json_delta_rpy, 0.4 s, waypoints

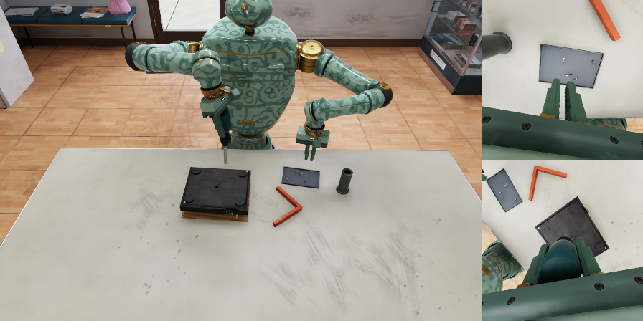R 540 -71 334, 10 23 -97, 91 -41 0, 37. L 431 232 128, 0 1 -100, -24 -97 -1, 9. Base. Camera 1397 9 991, -73 -3 -68, -3 100 0

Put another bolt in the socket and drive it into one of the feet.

{"right": {"position": {"x": -0.8, "y": 2.6, "z": 1.7}, "rotation": {"roll": -0.3, "pitch": -0.1, "yaw": 0.2}, "grip": 0.25}, "left": {"position": {"x": -0.5, "y": 1.8, "z": -0.3}, "rotation": {"roll": -0.2, "pitch": -0.1, "yaw": 0.0}, "grip": 0.09}, "base": {"forward": 0.4, "left": -4.8, "turn_left": 0.0}}
